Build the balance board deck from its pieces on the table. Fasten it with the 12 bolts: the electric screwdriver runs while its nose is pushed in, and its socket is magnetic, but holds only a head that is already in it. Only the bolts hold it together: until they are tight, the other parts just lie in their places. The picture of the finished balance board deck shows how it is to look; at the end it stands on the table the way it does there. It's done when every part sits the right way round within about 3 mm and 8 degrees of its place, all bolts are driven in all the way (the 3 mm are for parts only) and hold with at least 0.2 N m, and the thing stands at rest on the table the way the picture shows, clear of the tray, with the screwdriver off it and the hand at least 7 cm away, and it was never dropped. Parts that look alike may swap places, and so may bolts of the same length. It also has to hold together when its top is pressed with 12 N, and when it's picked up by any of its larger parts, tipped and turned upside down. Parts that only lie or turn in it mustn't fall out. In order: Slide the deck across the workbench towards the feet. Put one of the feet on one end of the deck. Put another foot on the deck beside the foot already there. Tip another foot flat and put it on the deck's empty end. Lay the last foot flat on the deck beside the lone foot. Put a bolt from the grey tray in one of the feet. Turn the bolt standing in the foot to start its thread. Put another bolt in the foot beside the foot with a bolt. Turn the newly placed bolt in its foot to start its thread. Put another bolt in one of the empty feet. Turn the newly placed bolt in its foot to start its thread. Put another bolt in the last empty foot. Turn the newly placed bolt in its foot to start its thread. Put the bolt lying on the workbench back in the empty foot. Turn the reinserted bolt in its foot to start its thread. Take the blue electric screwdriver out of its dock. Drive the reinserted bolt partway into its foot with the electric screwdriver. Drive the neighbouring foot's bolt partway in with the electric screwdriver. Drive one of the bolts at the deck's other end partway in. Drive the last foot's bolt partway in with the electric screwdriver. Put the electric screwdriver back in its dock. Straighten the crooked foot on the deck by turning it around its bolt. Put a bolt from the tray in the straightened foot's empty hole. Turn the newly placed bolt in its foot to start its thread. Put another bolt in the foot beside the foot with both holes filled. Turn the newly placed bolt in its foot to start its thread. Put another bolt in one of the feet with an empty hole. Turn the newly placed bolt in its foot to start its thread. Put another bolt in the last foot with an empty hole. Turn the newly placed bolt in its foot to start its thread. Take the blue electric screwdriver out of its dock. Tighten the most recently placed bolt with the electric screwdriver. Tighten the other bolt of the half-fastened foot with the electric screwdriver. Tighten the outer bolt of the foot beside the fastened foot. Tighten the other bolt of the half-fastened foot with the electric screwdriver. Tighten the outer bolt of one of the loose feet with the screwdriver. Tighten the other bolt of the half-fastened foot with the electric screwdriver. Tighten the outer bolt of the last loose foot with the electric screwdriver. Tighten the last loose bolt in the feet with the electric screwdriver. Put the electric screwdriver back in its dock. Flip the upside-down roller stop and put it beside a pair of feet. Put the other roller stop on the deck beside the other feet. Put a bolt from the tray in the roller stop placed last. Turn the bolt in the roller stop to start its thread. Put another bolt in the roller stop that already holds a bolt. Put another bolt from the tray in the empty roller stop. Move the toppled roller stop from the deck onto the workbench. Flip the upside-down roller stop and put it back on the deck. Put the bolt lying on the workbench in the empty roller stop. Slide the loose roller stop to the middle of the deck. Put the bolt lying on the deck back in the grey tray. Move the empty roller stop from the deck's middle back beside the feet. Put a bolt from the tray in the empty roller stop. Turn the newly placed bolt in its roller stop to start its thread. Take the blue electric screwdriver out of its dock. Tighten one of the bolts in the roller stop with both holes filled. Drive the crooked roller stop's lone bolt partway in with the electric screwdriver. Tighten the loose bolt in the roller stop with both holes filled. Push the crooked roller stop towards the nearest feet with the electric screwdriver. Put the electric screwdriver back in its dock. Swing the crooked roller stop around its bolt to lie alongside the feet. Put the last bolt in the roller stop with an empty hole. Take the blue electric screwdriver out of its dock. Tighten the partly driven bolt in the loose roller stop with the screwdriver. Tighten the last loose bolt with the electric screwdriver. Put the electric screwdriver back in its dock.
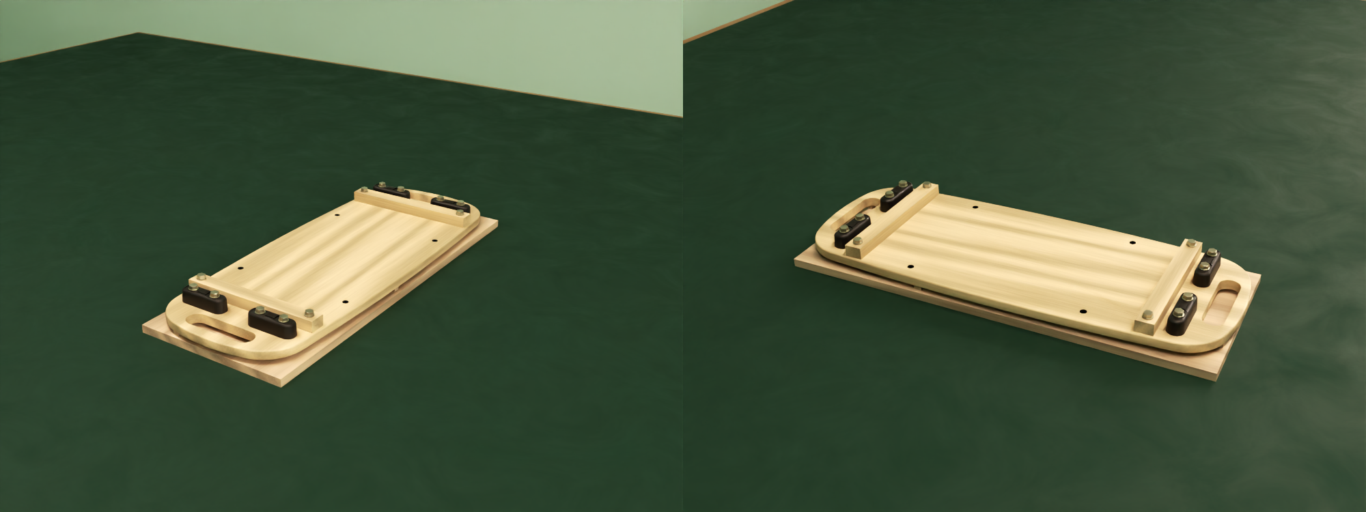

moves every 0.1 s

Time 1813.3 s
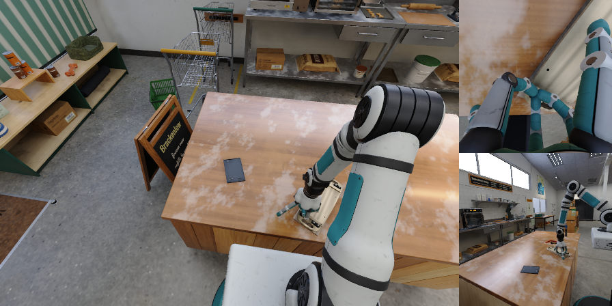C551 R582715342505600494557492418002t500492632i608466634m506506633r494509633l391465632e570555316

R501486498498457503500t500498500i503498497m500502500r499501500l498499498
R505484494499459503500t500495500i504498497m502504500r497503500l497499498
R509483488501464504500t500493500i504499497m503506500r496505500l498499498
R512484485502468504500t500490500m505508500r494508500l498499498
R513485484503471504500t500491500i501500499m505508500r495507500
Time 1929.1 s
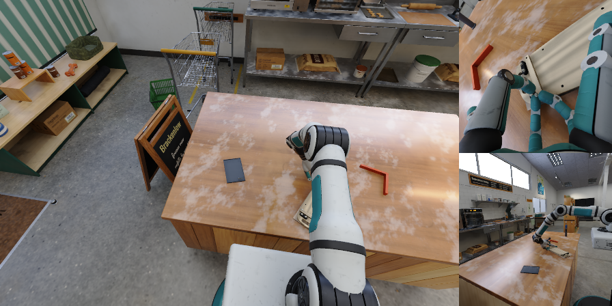C551 R617713380563562453451579538010t500487633i613463629m508511633r492511633l387463629e566601340

R501499498m501501500
hold
hold
R500498499
Rt500499500m501502500r499502500
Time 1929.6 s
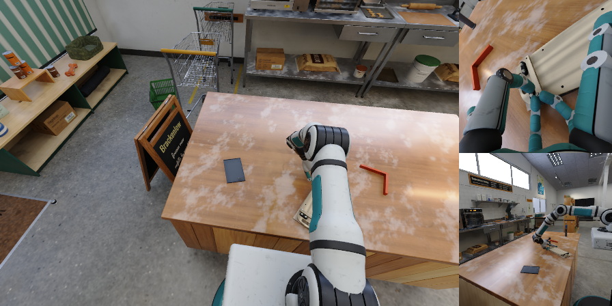C551 R617713380563562453451579538013t500485633i613463629m509512633r492512633l387463629e566601340

R500498500
R501497499t500498500m501502500r498502500
R501496499t500498500m502502500r498502500
R501496499t500498500
R501496499t500497500m502502500r498502500
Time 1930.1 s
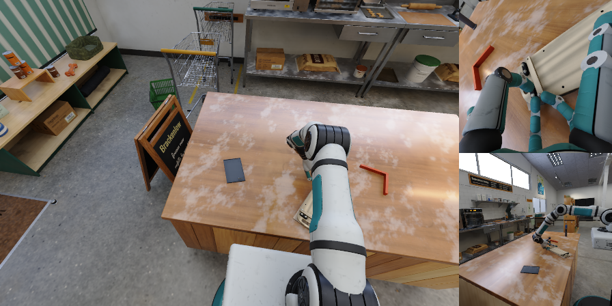C551 R618712380563562453451579538019t500482633i613463629m510514632r489514633l387463629e566600340

R501495499r499502500
R501493499
R500490498
R500487498
R500487498
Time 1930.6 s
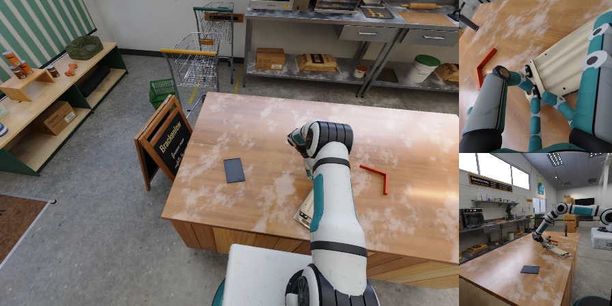C551 R618709380563562453451579538023t500480633i613463629m512516633r488516633l387463629e566596339

R501492498
R501497499
hold
hold
hold
R500499499502501501500t500499500m501501500r499501500
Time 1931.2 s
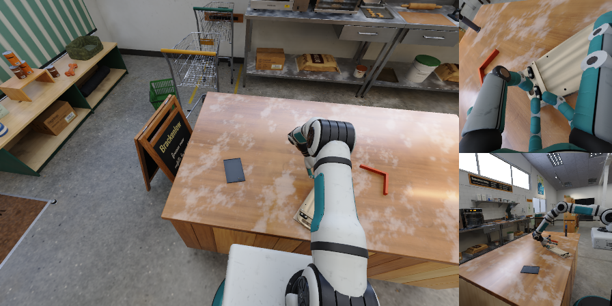C551 R618706380563562453451579538023t500480633i613463629m512516633r488516633l387463629e566595339

R502498497513508503500t500498500m501502500r499502500
R504497496526517504500
R504496495531523506500
R504496495530525507500
R504496495527527508500
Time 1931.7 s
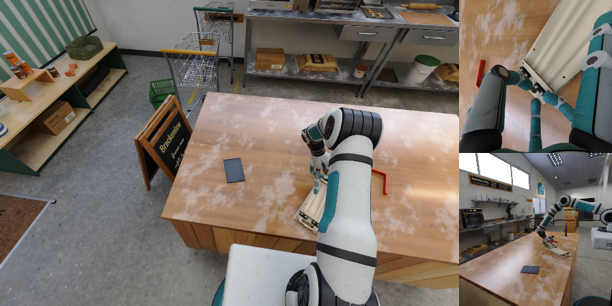C551 R618706379547581465462555574027t500478633i613463629m513517633r487518633l387463629e572580332

R504497496525529508500
R504497496523532507500
R504497496521534506500
R503498496518536505500
R503498495515538505500
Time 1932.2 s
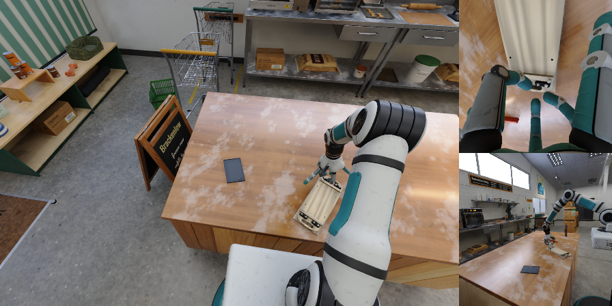C551 R619705378520597486518511598027t500478633i613463629m513518633r487518633l387464629e580569323

R503497496512541503500
R503497496510543502500
R502498496509543502500
R502498496508544502500
R502498496507544503500
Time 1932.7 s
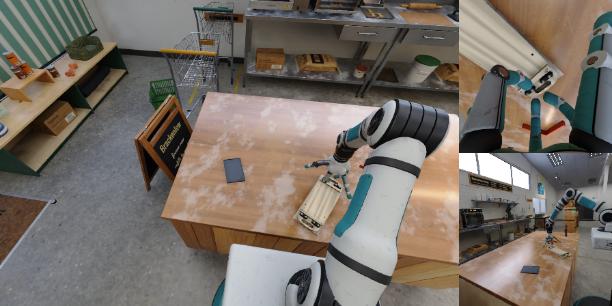C551 R620704377508600495583497555027t500478633i613463629m513518633r487518633l387464629e584566319

R502498496506543503500
R503498495505536503500
R504498494503527503500
R504498494502518502500
R502498497501511501500
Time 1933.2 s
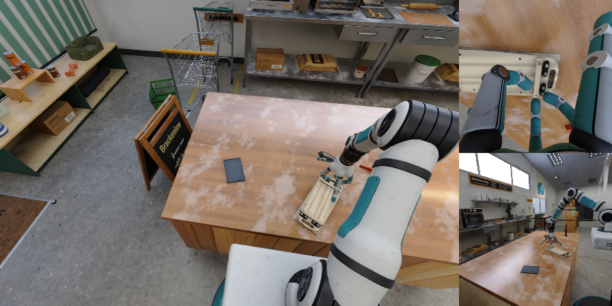C551 R622704374501600500600499498027t500478633i613463629m513518633r487518633l387464629e587565316

R500499498
R499499499500501500500
hold
R500499499500500500500
hold
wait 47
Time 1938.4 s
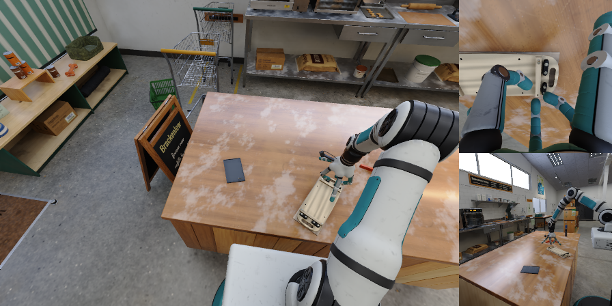C551 R622704374500600500600500493027t500478633i613463629m513518633r487518633l387464629e587565316

R499500500500492500500t500504500m498498500r502497500
R498501502500473500500t500506500m497496500r503495500
R497503503499457499500m497496500
R496504503499451499500t500504497i499500500m498497498r502496497
R496504504499450499500t500501500i500500499m499498500r501499500
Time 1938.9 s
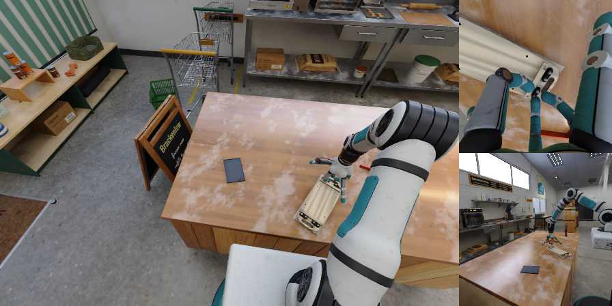C551 R621705375501600499589499546017t500484633i612464630m510514632r490513633l387464629e587566318

R497504504499450500500i500500499
R497504503498450500500t500499501r500500501
R497504503498450500500i501500500
R496504503498450500500i499500501
R496504503498450500500i500500501
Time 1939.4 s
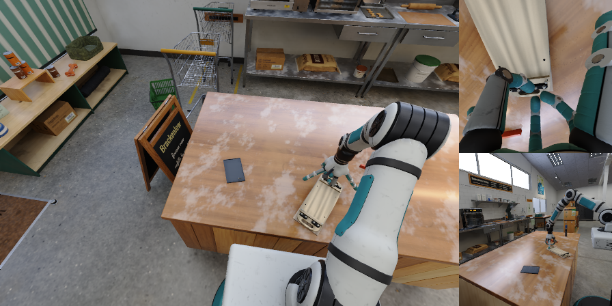C551 R619708378503600498515502599016t500484633i613463629m509513633r490513633l387464629e586568320

R496504503498450500500
R497503503498451500500
R497503503497451500500
R497503503497450500500
R496504503497450501500
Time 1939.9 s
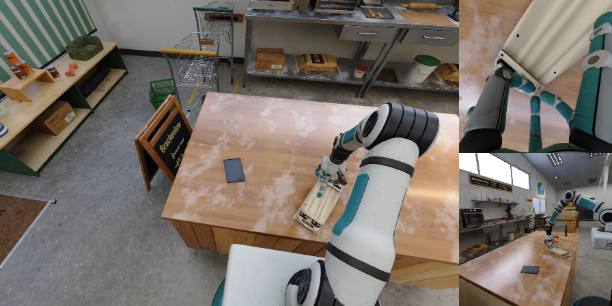C551 R618710380505600497429506570016t500484633i613463629m509513633r490513633l387464629e584570322

R496504503497451501500
R497505502497458500500
R498506501498472500500
R499506500499486500500
R500503499500495500500
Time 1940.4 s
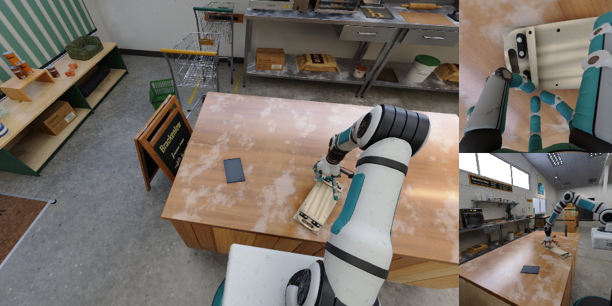C551 R616714381507600496401508514016t500484633i613463629m509513633r490513633l387464629e584573324

hold
hold
hold
hold
R500500499
R500502499
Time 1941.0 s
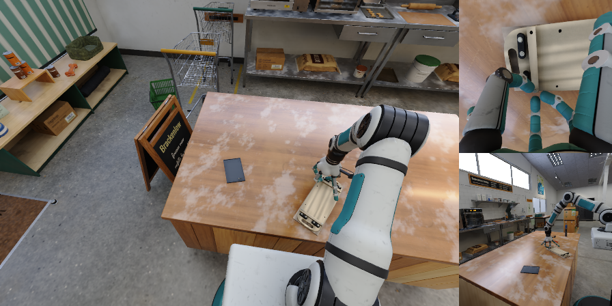C551 R616714381507600496401507513016t500484633i613463629m509513633r490513633l387464629e584573324

R500503500
R500504500
R500503500
hold
R500500499
Rt500502500m499498500r502498500
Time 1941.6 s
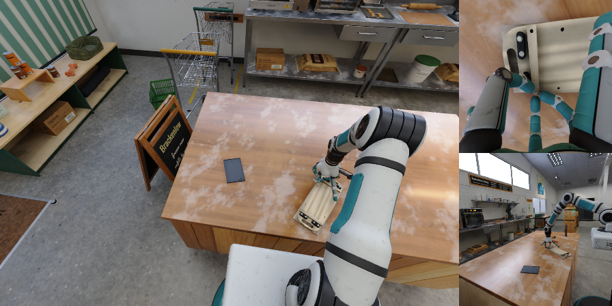C551 R616716381507600496401507513016t500484633i613463629m509513633r490513633l387464629e584575325

Rt500505500m497496500r503496500
Rm497496500r503496500
Rt500505500m497496500r503496500
Rt500505500m497496500r503495500
Rt500505500m496496500r504495500
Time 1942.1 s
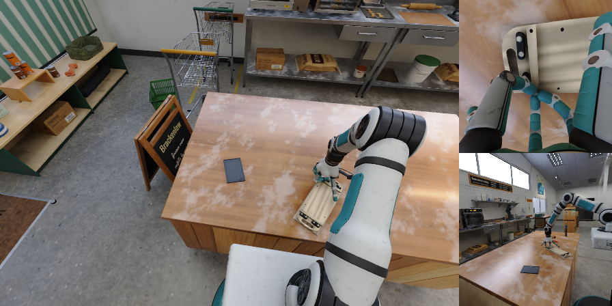C551 R616716381507600496401507513005t500490633i613463629m507508633r493508634l387464629e584575325

Rt500505500m496495501r504494501
Rt500501499m499498498r502498498
Rt500501499i499500501m498498498r502498497l501500501
Rt500502499i498500502m498498497r503497497
Rl502501502
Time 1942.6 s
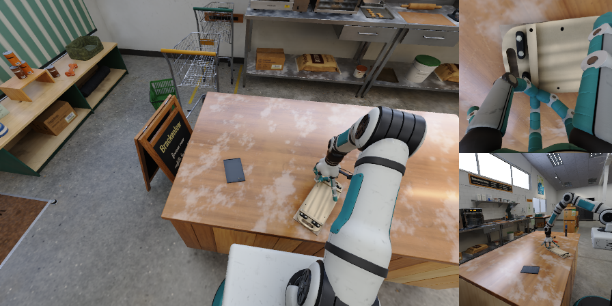C551 R616716381507600496401507513000t500493632i612463630m505505633r495506634l388464630e584575325

hold
Ri499501501
hold
hold
R500501500i499500500r502498499
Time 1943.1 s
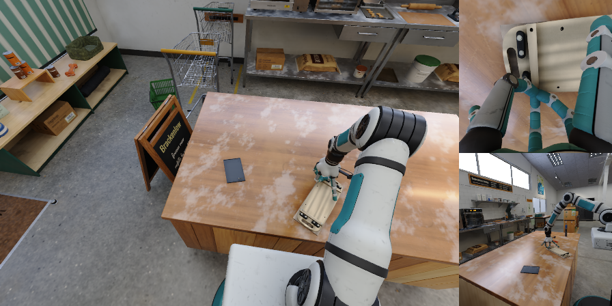C551 R616716381507600496401508513000t500494632i610464632m505505633r496505634l389464631e584575325

R499501500500506500500i499500501
R500501500502525499500i498500501
R499501499503543498500
R499501499503550498500
R499501499504551498500
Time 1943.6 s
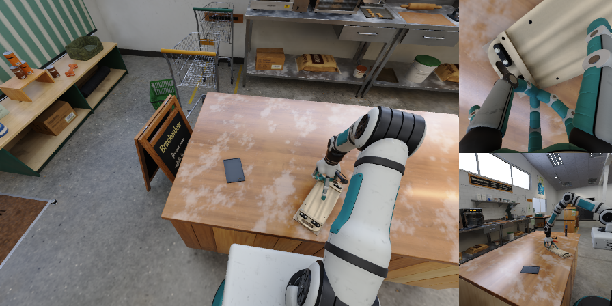C551 R616716382507600496422508562000t500494632i608465633m505505633r496504634l389464631e584575325

R500501499504551498500
R500501499504551498500
R500501499503551498500
R500502498503551498500
R500502498503551498500
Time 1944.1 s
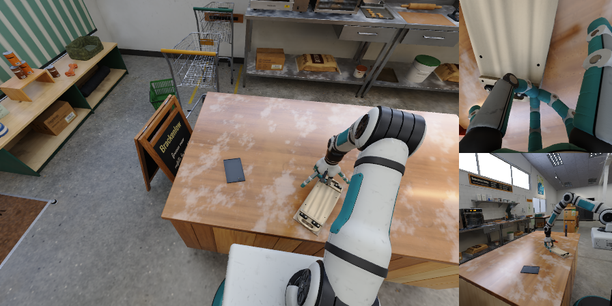C551 R616716382507600496505503600000t500495631i608465633m506506634r495505634l389464631e584575325

R499501498504551498500
R499501497504551498500
R500501498504551498500
R499502498503551499500
R499502499503550498500
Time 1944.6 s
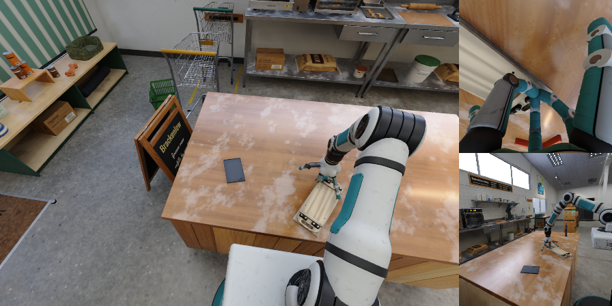C551 R616715382507600496584496554000t500495631i608465633m506506633r495505634l389464631e584575325

R499502499503550498500
R500501498504551498500
R500499498504551498500m497499499
R500499499504550498500
R500501499504550498500
